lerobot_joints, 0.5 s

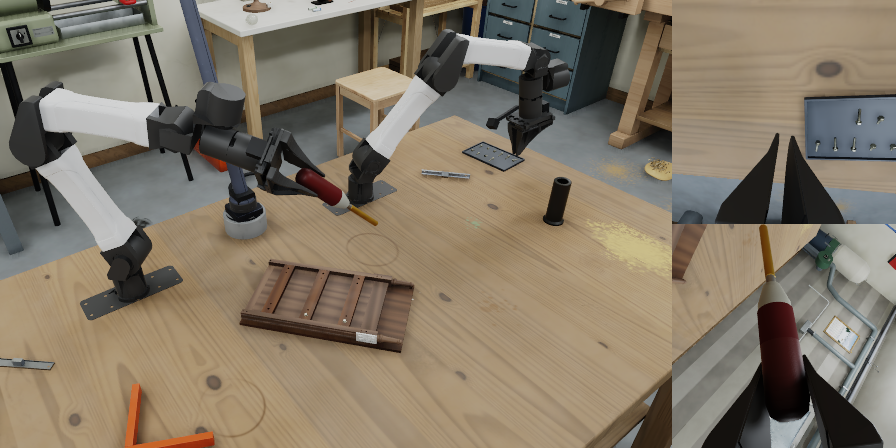R joints 46 -23 120 9 96 43, 321 -6 278, 73 62 -28, -35 69 63, 35. L joints -71 40 62 70 86 6, 215 707 68, 11 12 -99, -97 22 -9, 11. Camera 1027 -464 782, -67 47 -58, 59 81 -2
{"right_j1.pos": 46.5, "right_j2.pos": -23.5, "right_j3.pos": 120.3, "right_j4.pos": 9.4, "right_j5.pos": 95.7, "right_j6.pos": 42.8, "right_grip.pos": 47, "left_j1.pos": -71.3, "left_j2.pos": 40.1, "left_j3.pos": 61.6, "left_j4.pos": 69.7, "left_j5.pos": 86.0, "left_j6.pos": 6.4, "left_grip.pos": 14}

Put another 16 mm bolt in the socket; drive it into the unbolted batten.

{"right_j1.pos": 46.5, "right_j2.pos": -23.5, "right_j3.pos": 120.3, "right_j4.pos": 9.4, "right_j5.pos": 95.7, "right_j6.pos": 42.8, "right_grip.pos": 40, "left_j1.pos": -77.3, "left_j2.pos": 53.8, "left_j3.pos": 44.0, "left_j4.pos": 73.8, "left_j5.pos": 89.2, "left_j6.pos": 10.0, "left_grip.pos": 14}
